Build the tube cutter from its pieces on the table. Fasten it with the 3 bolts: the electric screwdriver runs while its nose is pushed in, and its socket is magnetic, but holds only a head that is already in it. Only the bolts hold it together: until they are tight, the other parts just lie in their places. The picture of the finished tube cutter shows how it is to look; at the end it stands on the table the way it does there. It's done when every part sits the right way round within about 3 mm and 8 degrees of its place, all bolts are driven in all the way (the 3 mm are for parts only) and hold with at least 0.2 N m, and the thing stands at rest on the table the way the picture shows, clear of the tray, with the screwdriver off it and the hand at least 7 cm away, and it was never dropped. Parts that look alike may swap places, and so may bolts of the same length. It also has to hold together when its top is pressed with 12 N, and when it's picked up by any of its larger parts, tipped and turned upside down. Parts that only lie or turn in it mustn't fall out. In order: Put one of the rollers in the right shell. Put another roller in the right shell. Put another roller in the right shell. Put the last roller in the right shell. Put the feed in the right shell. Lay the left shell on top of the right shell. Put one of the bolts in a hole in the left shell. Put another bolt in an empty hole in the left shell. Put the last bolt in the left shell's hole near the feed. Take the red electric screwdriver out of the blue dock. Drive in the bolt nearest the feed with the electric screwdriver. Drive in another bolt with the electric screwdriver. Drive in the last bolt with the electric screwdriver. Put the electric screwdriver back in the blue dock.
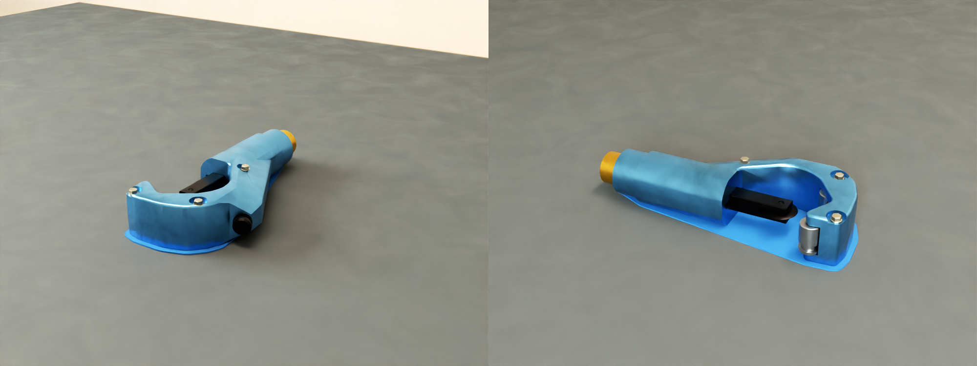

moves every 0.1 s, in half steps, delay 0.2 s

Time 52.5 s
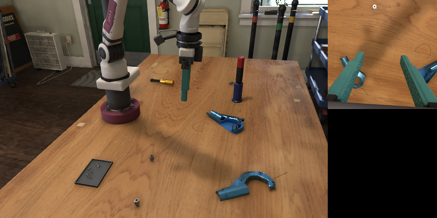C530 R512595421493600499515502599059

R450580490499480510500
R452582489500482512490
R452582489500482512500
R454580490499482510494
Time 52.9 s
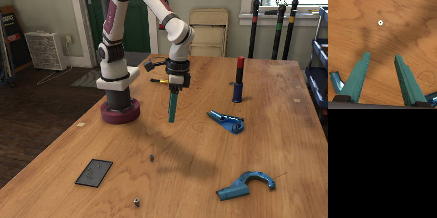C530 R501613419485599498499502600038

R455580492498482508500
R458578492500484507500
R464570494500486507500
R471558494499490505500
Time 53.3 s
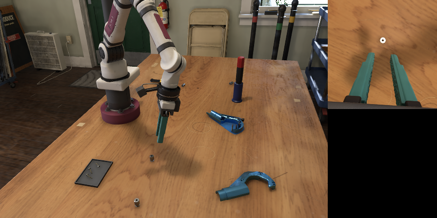C530 R491631417478598496486501599028

R481540495498492504500
R489522497499496503503
R496508498
hold
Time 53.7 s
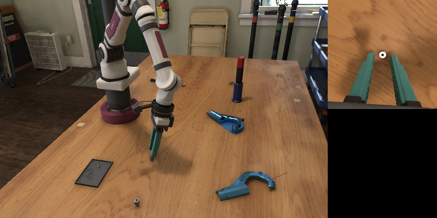C530 R485642416475597495478500598028

R500500500500500500496
hold
hold
hold
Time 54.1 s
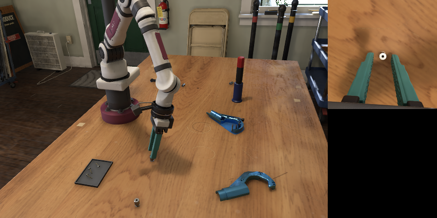C530 R485643416475597495478500598030

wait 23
R500502500
R500506500
R498510501
R498514501
R498514501
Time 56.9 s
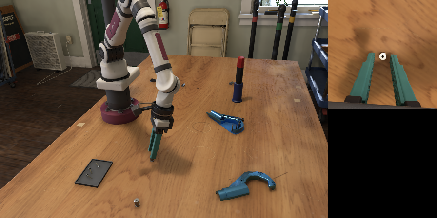C530 R485643416475597495478500598027

R498512501
R500508500
R500504500
hold
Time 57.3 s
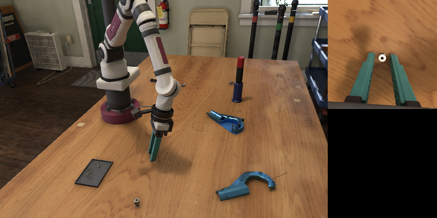C530 R485646416475597495479500598027

hold
R500500500500498500473
hold
hold
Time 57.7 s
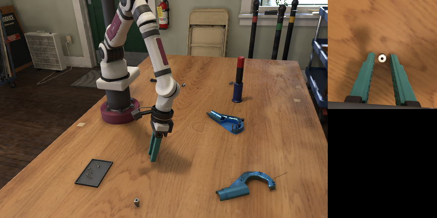C530 R485647416475597495478500598027

hold
hold
hold
hold
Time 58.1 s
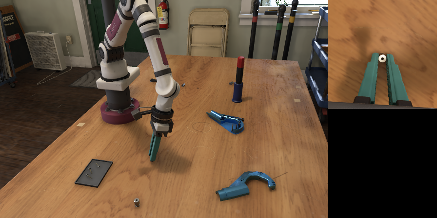C530 R485647416475597495478500597014

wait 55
R500496500
R502492499
R508486502
R519478509
R535468516
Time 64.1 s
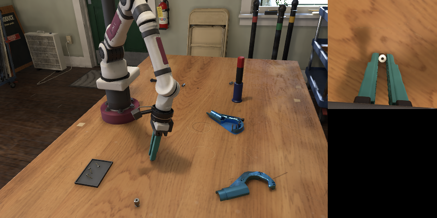C530 R485646416475597495478500597014

R556462525500498500500
R571460534500496500500
R583462539
R591468544502496499500
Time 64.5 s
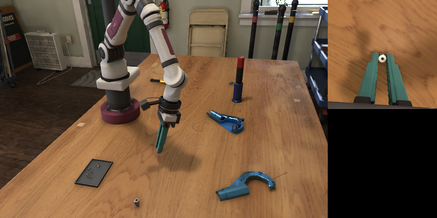C530 R493639420474596494477500597013

R595476543
R595482543503496498500
R598486544502496496500
R600490543501496497500
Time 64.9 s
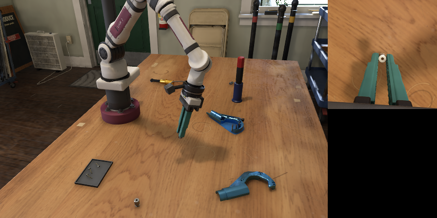C530 R512632428474596492474501597014

R598494544501496497500
R598500544501496497500
R599506546501496497500
R597512547501496497500
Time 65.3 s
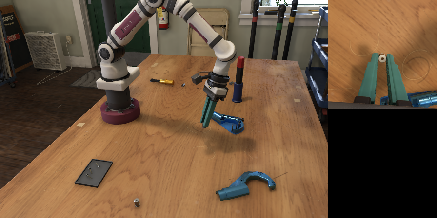C530 R534629438475596492471500596014

R593518543501496497500
R581522535501496497500
R565526527501496497500
R545526517
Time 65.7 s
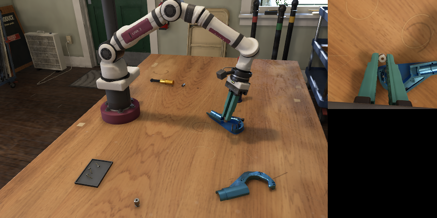C530 R555631448475596491469500595013

R524520509
R511514503
hold
hold
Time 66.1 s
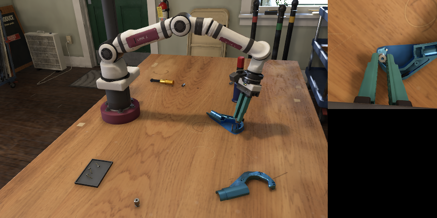C530 R564636452475597491467500595013

hold
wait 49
R500502500
R498504501
R497506502503500501500
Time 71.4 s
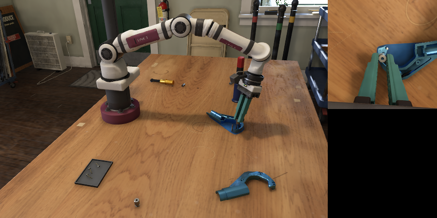C530 R565637452476597491467501594013

R498506504
R498506504
R498506501
R500506500
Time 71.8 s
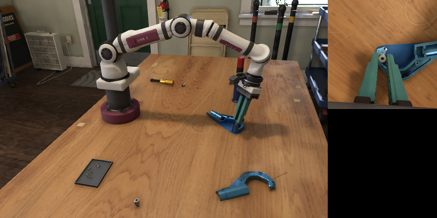C530 R564638453476597492467499595013

R500506500
R500508500
R500512500
R500510500
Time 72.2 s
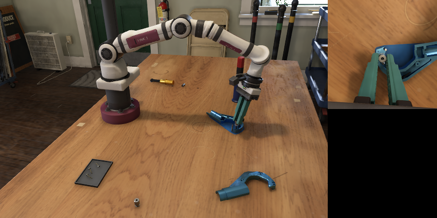C530 R564639453475597492467499595014

R500510500
R500510500
R500510500
R500510500
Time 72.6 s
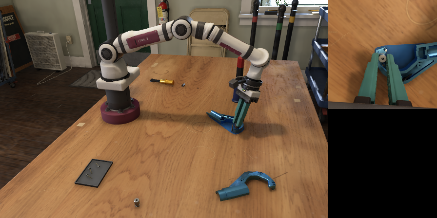C530 R564642453476597492467499594013

R500510500
R500510500
hold
hold
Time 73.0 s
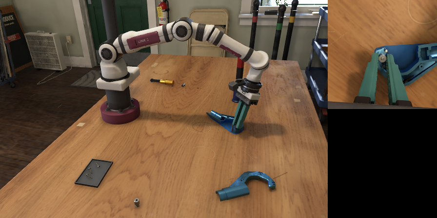C530 R564644453476597492467499594013

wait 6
R500500500500500500514
R500500500500500500504
hold
hold
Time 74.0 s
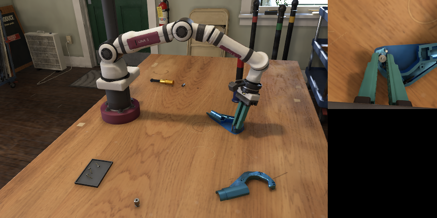C530 R564645453476597492467499594015

hold
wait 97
R500498500
R500496500
R501490502
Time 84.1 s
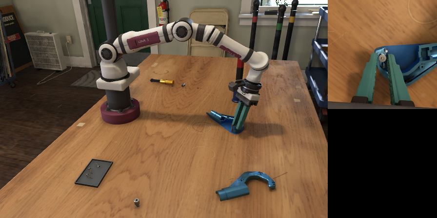C530 R564645453476597492467499594017

R499478505499504498500
R498466513498508497500
R501454525495512496500
R501442537492520495500
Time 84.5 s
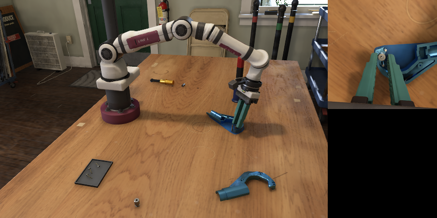C530 R564642453476597492468500595017

R500434547490526494500
R498432555489530493504
R496436560488532491500
R496444560486532492500
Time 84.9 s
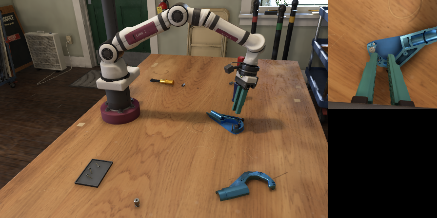C530 R564630461480597490482507598017

R495450559486532492500
R492458558488532491500
R491466559488532491500
R489472560489532493500
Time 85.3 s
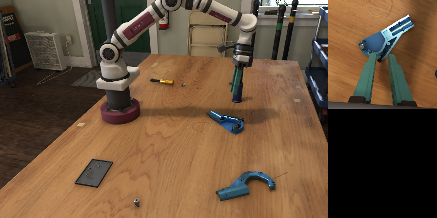C530 R564617474484597484507518598021

R489478560489534493500
R488482558488534491500
R487486557488532491500
R486486555488532491500
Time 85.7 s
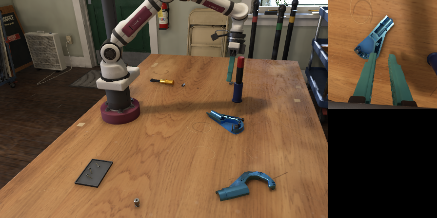C530 R561610487487597478532525591021

R484490556488532491500
R483496557488532491504
R482498555488532491500
R482498555488532491500
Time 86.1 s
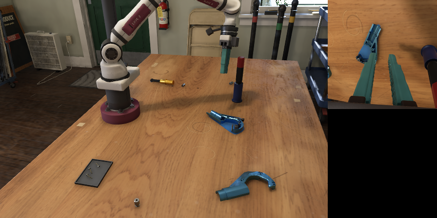C530 R558607500488595471555530578021

R480500553488532491500
R479502554488532491503
R479504554488530491500
R476504554489530490500
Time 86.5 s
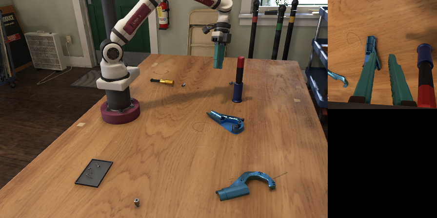C530 R554607512488593464575532558021

R475504552489532490500
R475508552488532491500
R474510550488532491500
R472512551488532491500
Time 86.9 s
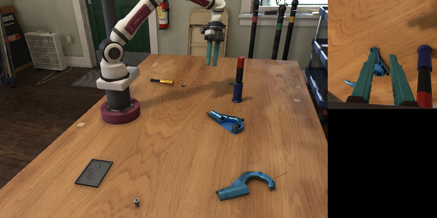C530 R549608524486590459589530535024

R472516551488532491505
R471522550488532491500
R469528549488532491500
R469532549488532491500
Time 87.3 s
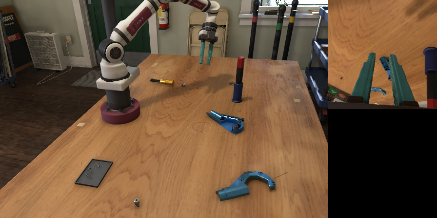C530 R543611536482587454596525510024

R469536549488532491500
R469542549488532491500
R469550549488532491500
R467556547489532490503
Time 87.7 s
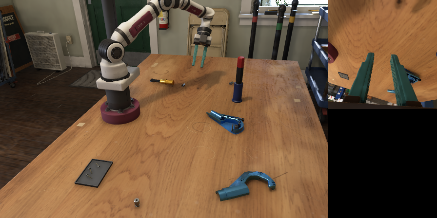C530 R536617547477583450597517484029

R466562545488532488500
R467568543489530490500
R470566536490526492494
R474556531491522493500
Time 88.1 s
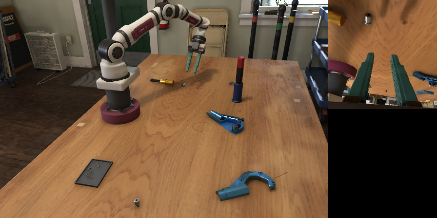C530 R529630557471580448591507459033

R484540524495516496500
R492526514498510497500
R499514505
hold
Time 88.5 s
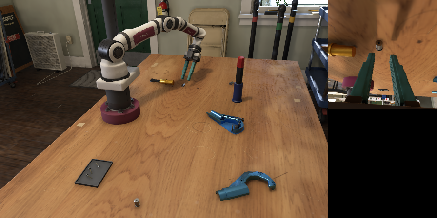C530 R523642564466578448583499444027

R500500500
hold
R500500500
hold
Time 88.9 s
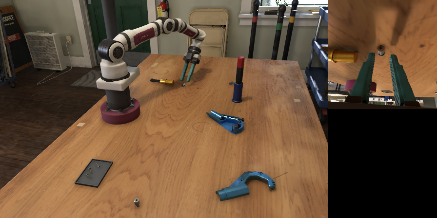C530 R523643565466579448582498443027

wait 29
R500502500500498500500
R497504499500492500500
R496506500500488500500
R496508500502486499500
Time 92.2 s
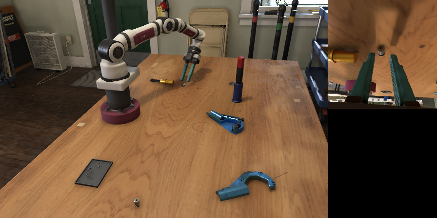C530 R523644565466579448583498444027

R496508500500486500500
R498508501
R500508500
R500508500
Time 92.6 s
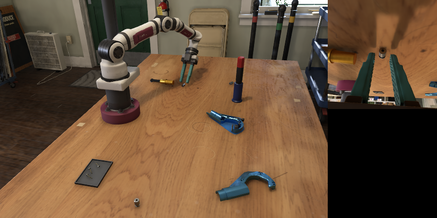C530 R522645565472579445588498452027

R500508500
R500508500
R500508500
hold
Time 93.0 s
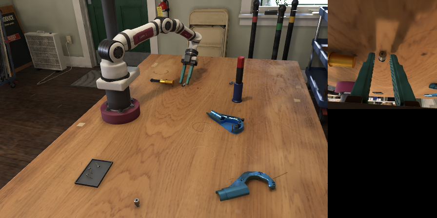C530 R522647565472579445588498452027

R500504500
hold
R500504500
hold
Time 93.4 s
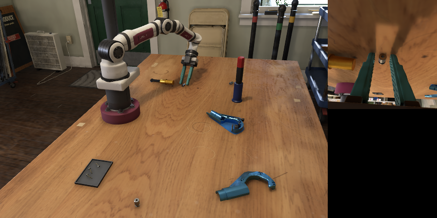C530 R522648565472579445588498452027

R502502499
R503504501
hold
R500500500
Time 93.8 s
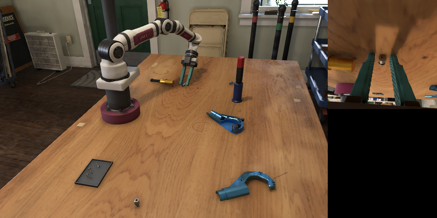C530 R522649565471578445588499452027

hold
hold
hold
hold
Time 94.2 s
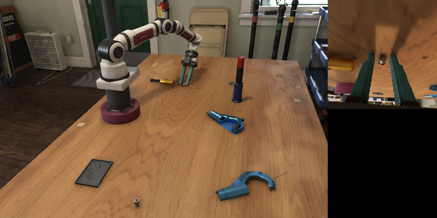C530 R522649565471578445588498452027

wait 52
R501500502500500500474
hold
R500500500
hold
hold
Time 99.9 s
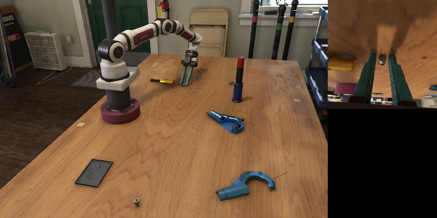C530 R522649565472579445588498452015

hold
R502498499
R502494499502500499500
R504486495504502500500
R511476487507504500500
R521468476514506501500
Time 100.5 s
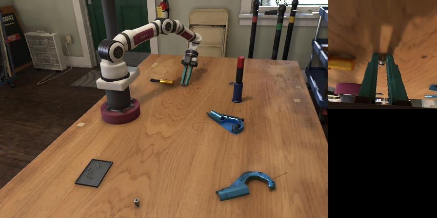C530 R522648565472579445588498452013

R530462461521510499500
R538460450527512498500
R544464444531514498500
R546468440532514495500
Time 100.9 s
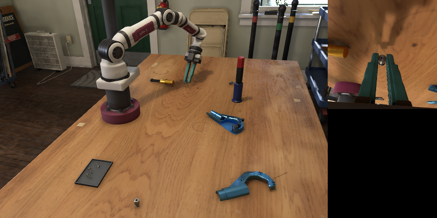C530 R526642559470584456585504448013

R547470435531514493500
R545474431532514491500
R543480431531514489500
R544484430530514487500
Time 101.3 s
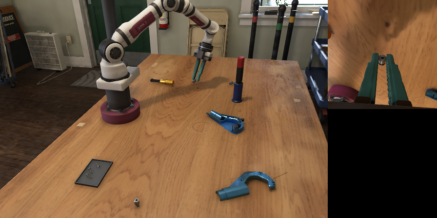C530 R536634546469593482580515442013

R543486428529514485500
R541486424527514482500
R540488423525514480500
R539490421524514479500
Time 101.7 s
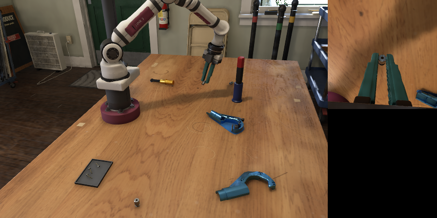C530 R545631530478597508575522438013

R535492419523514477500
R533492418522514475500
R533494418521514473500
R531496414519516473500
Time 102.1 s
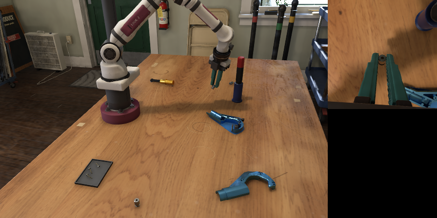C530 R553628513495596529572523434013

R528498414516516472500
R525502413515514470500
R522504412514516469500
R520508412511516468500
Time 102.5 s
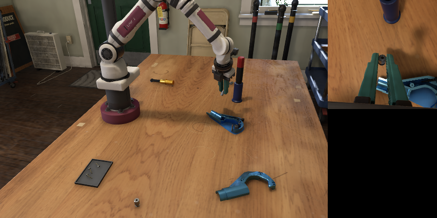C530 R560628494518589543568520430013

R518512413508516467500
R516516414507516468500
R514522417506516471500
R511526428504516475500
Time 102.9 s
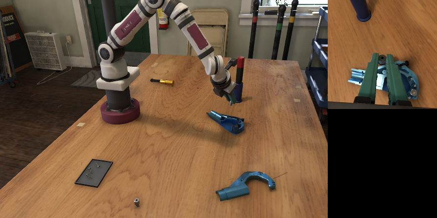C530 R564629475543577547564511424013

R507526445501512478500
R505522465501508486500
R501516483500504493500
R501510495501502497500
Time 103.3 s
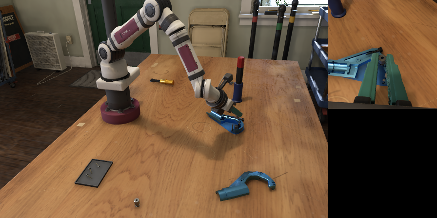C530 R566635459562565544557502418013

hold
hold
hold
R500500500
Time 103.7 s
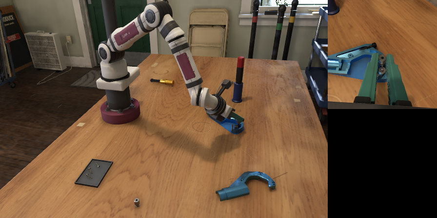C530 R566637456565562543555500417013

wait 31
R503502498499500498500
R505504497497500499500
R503506498
R500506500
